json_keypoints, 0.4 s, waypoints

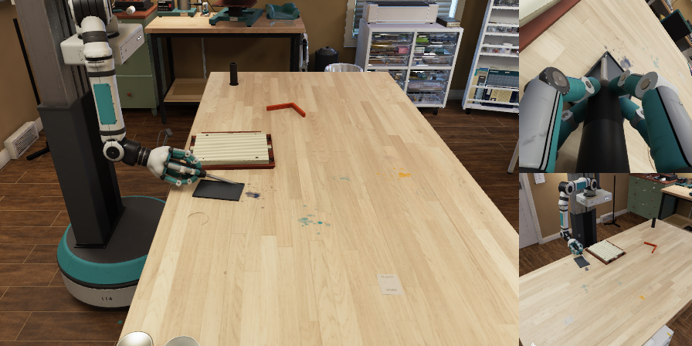R 450 -413 812, 94 2 -33, -3 -99 -14, 24, tips 0 -23 145, 19 -7 146, 12 14 146, -10 16 146, -21 -6 146. Base. Camera 686 -1567 1505, -2 86 -52, 100 3 0
{"arm": {"points": [337.3, -414.6, 851.8, 451.1, -390.7, 814.9, 449.7, -434.5, 808.7], "thumb": [0.0, -22.5, 145.3], "index": [19.0, -7.5, 146.1], "middle": [12.0, 14.2, 146.1], "ring": [-10.2, 16.3, 145.7], "little": [-21.4, -5.7, 146.0]}, "base": [0.0, 0.0, 0.000]}

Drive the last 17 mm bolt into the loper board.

{"arm": {"points": [346.6, -415.4, 852.4, 459.8, -397.8, 813.9, 459.1, -427.0, 809.7], "thumb": [0.0, 2.3, 130.3], "index": [-17.0, 4.4, 116.2], "middle": [-9.0, -15.8, 118.1], "ring": [10.6, -14.4, 116.8], "little": [14.5, 3.8, 119.0]}}
